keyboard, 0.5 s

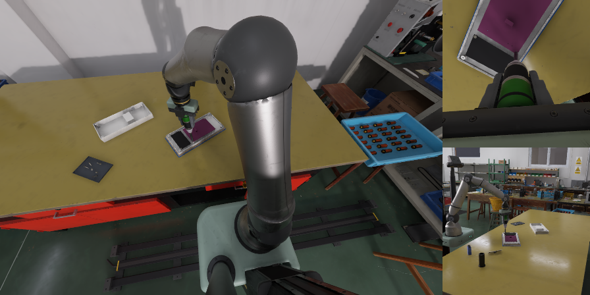R -148 484 451, -1 100 -1, 97 1 -26, 37. Base. Camera 643, 0 83 55, 100 0 0

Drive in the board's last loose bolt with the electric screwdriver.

> d1 w3 x10
